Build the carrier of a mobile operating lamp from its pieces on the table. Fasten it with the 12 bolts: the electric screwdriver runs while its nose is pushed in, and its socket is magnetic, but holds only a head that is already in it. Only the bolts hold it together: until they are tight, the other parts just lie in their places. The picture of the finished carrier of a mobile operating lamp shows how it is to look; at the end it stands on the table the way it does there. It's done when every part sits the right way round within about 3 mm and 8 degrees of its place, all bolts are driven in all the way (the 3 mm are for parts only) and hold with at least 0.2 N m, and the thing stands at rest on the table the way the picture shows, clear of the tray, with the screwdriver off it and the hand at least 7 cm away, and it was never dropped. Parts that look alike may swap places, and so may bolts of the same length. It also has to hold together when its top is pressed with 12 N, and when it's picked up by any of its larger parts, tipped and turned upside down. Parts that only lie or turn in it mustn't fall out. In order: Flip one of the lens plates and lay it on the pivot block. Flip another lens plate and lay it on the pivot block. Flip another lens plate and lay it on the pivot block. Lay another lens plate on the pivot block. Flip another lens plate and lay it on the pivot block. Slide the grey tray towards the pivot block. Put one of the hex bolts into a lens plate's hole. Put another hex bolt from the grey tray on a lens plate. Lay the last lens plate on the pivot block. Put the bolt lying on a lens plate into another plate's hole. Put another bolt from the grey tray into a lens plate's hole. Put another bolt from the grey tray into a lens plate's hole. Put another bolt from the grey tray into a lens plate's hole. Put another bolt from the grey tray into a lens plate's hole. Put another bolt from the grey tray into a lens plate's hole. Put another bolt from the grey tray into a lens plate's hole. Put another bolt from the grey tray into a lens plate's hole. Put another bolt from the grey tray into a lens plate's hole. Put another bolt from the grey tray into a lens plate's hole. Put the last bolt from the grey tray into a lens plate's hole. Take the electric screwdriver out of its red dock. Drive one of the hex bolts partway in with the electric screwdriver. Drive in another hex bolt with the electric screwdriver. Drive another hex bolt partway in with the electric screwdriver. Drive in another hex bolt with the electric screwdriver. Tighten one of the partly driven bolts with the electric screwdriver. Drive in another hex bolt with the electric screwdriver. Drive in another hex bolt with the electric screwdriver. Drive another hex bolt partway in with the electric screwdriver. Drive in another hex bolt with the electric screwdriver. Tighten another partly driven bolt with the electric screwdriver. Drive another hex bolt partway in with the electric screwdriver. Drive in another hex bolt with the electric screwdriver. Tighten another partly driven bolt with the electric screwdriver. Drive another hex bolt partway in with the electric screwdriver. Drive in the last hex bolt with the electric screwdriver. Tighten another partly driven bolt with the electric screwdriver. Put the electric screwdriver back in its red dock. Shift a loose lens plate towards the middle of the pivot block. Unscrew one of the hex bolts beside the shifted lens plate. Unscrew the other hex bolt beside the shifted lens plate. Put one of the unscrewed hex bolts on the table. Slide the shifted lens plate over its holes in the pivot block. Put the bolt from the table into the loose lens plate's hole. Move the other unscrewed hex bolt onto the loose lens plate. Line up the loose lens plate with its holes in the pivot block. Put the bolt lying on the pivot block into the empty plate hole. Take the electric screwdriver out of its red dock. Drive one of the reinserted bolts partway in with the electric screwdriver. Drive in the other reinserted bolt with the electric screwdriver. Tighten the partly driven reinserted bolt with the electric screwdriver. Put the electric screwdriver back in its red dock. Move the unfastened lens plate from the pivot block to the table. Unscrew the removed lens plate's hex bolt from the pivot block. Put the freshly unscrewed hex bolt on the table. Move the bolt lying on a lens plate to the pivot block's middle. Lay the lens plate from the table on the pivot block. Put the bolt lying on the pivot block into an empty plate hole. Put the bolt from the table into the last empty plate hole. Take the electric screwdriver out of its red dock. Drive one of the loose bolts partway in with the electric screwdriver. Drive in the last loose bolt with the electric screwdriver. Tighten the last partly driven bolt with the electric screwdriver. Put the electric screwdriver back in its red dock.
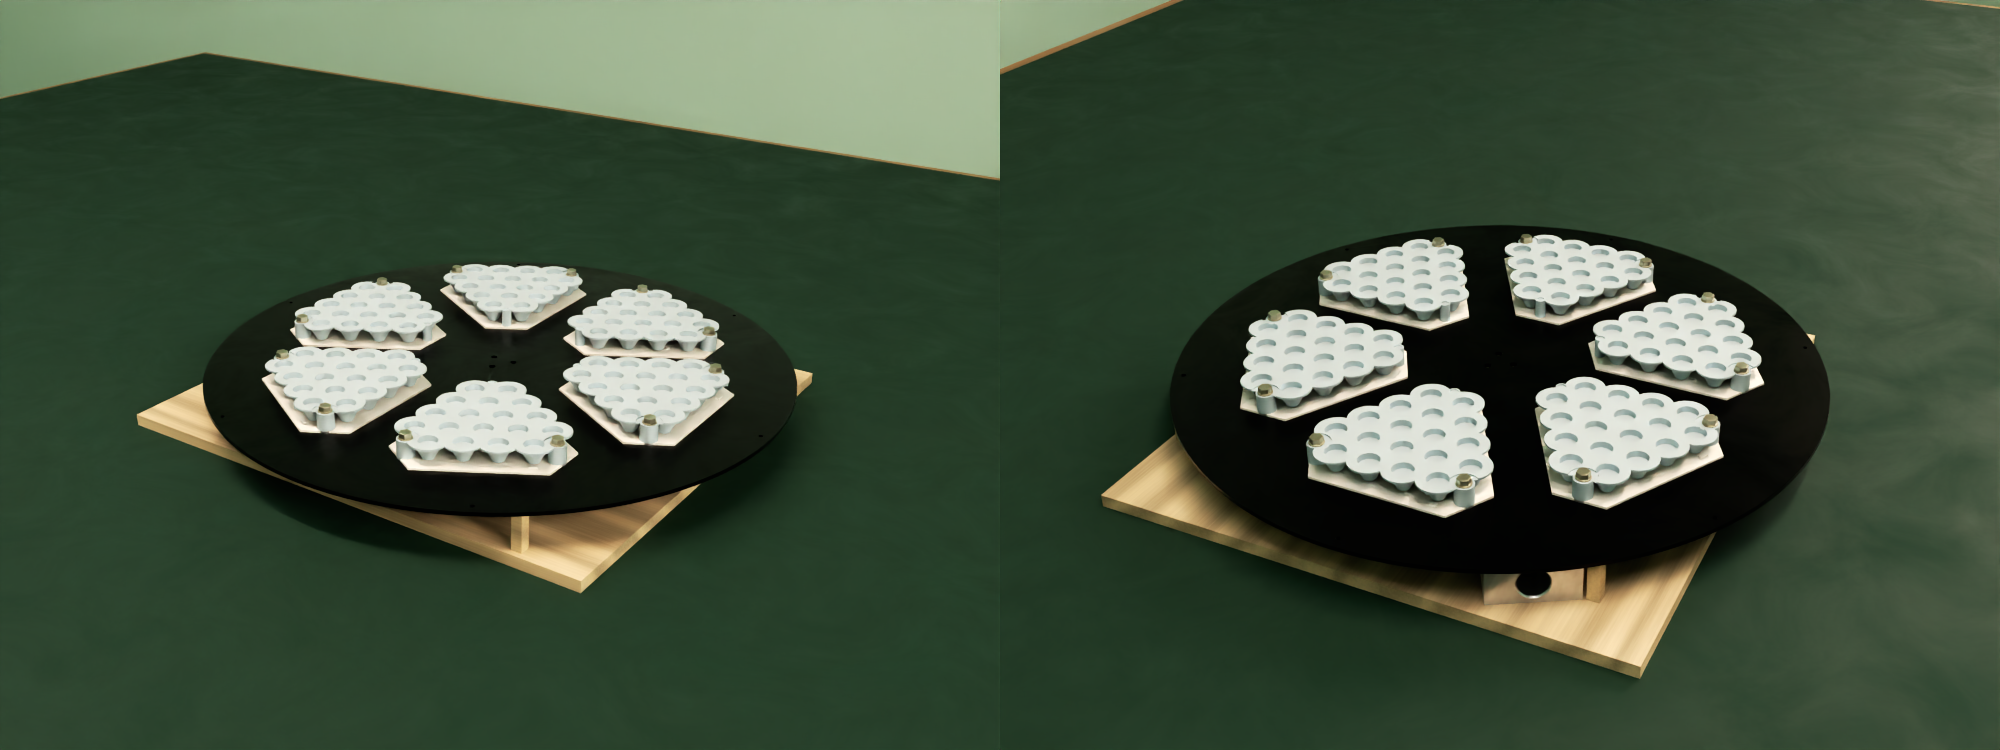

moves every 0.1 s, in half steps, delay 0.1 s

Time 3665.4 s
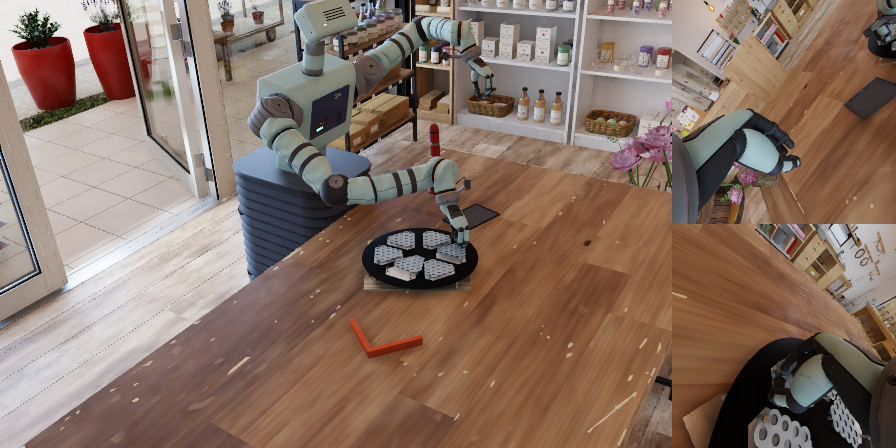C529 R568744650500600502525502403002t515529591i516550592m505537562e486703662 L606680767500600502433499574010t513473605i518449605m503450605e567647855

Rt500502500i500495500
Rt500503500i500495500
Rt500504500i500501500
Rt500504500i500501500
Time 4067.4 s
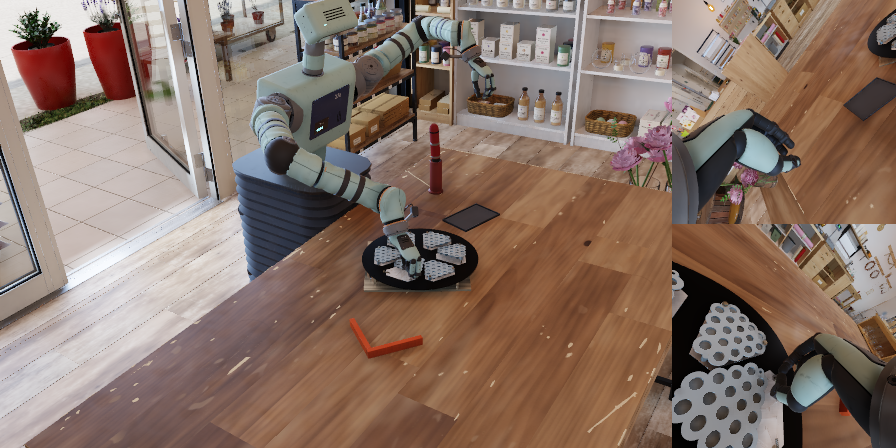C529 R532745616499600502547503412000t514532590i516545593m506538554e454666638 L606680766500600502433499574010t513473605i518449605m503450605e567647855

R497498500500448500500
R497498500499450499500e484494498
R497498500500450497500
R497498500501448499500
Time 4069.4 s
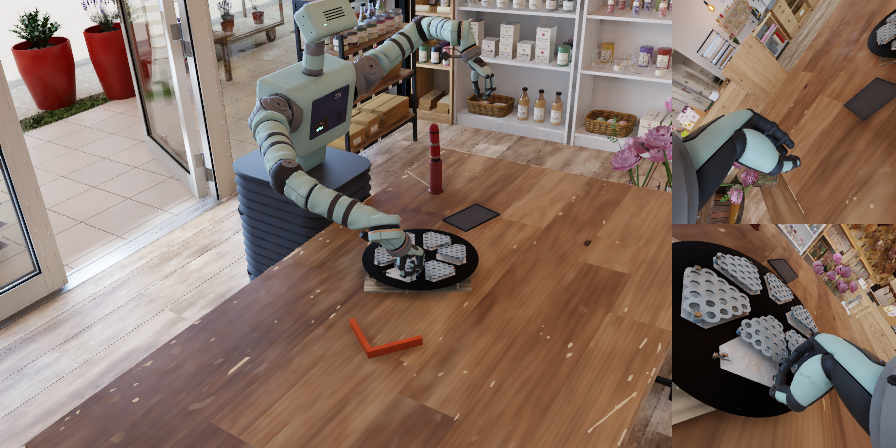C529 R530745615498600499582502557000t515532590i516545592m506538554e457682639 L606680766500600502433499574010t513473605i518449605m503450605e567647855

hold
hold
hold
Rt499502499
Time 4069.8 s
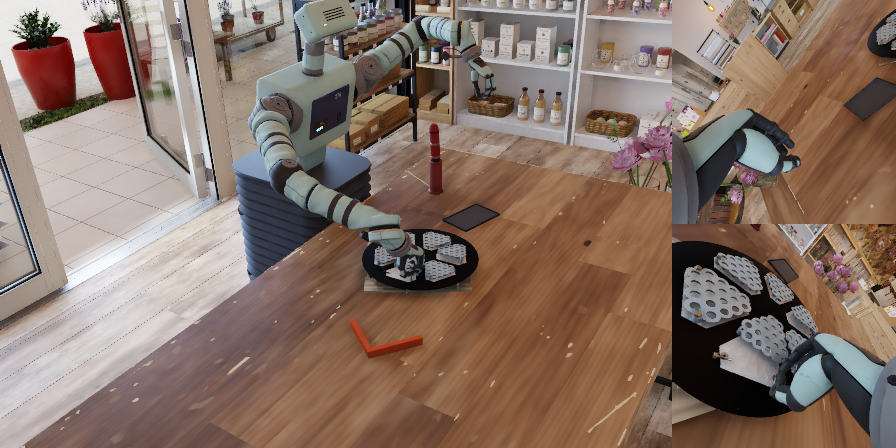C529 R530745615498600499582503557000t515532590i516545592m506538554e457682639 L606680766500600502433499574010t513473605i518449605m503450605e567647855

Rt500501500i501497499
Rt500499500i500501500
hold
Rt500498500i499502500
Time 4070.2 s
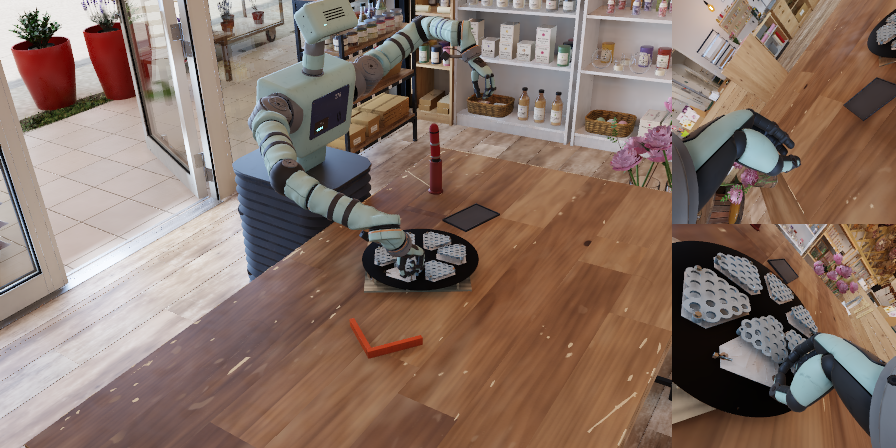C529 R530744615498600499582503557000t515531590i516546593m506538554e457681639 L606680766500600502433499574010t513473605i518449605m503450605e567647855

Rt500497500i499502500
Rt500496500i500504500
Rt500494500i499509499m500499503
Rt499497500i499507499m500500505
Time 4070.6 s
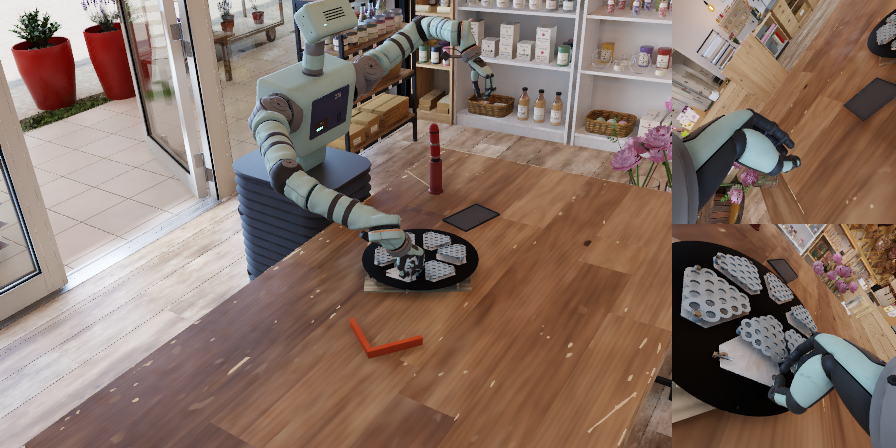C529 R530744615498600499582502557004t515527590i515550593m506537554e457681639 L606680766500600502433499574010t513473605i518449605m503450605e567647855

hold
Rm500500505
hold
Ri500499500m500499503
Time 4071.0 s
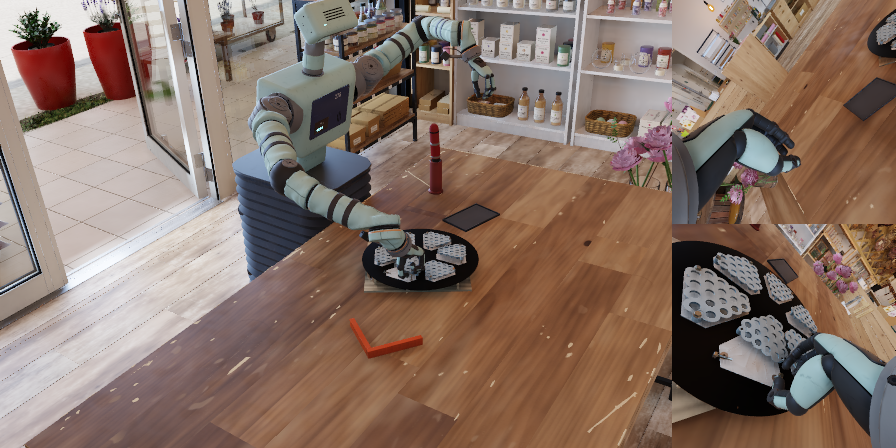C529 R530744615498600499582502557008t514525590i514555592m506537561e457681639 L606680766500600502433499574010t513473605i518449605m503450605e567647855

hold
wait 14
R499498501500506500500
R499498501500520500500
R496496501500536500500
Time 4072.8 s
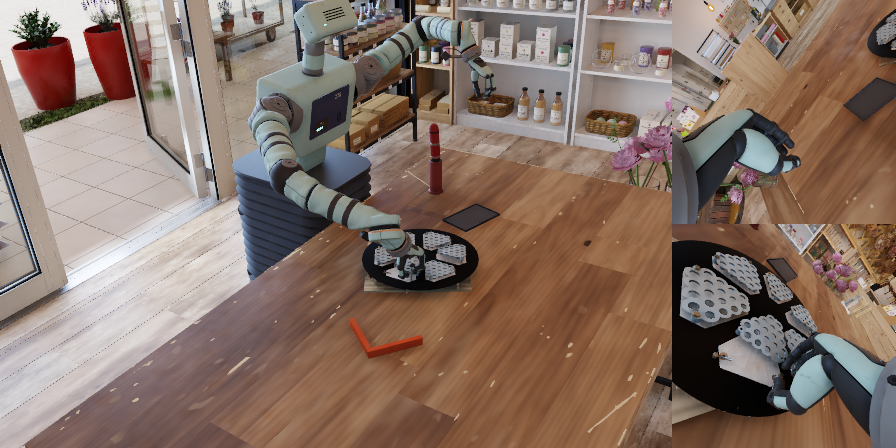C529 R530745615498600499584503554007t514525590i515554592m506536562e455681639 L606680766500600502433499574010t513473605i518449605m503450605e567647855

R496494501500554500500
R497496500500568500500
R497496500499572499500
R496496501499572499500
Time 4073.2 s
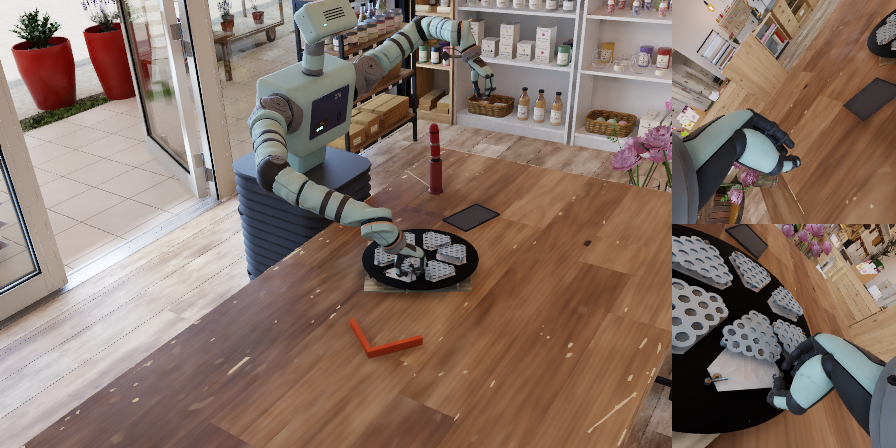C529 R530745615497600500599503512007t514525590i515554592m506536562e446674637 L605680766500600502433499574010t513473605i518449605m503450605e567647855

R497496503500574497500
R497498503501574499500
R500496503500574500500
R500496500500574500500
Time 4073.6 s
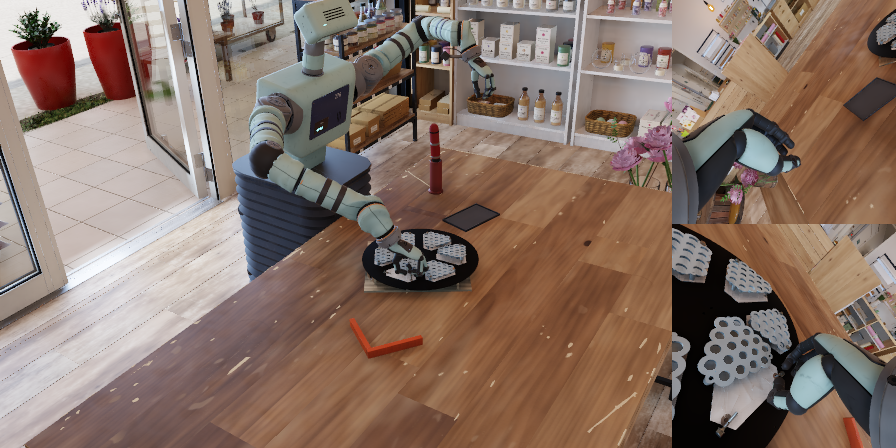C529 R530745616498600502591503458007t514525590i515554592m506536562e447666637 L606680766500600502433499574010t513473605i518449605m503450605e567647855

R500496500499574499500
R499496501497576500500
R499494501499576501500
R500494503499574501500
